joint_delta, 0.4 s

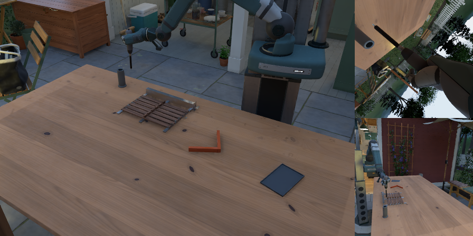R joints 91 51 94 -45 -90, 11 -748 291, -62 -77 -13, 79 -61 -10, 0, tips 35 62 104, 20 36 69, 6 35 71. Torso joints 711. Base. Camera 1469 41 880, -79 -28 -55, -32 95 -1

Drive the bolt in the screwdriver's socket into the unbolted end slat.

R480456647411502500t500503499i500510489m500507482
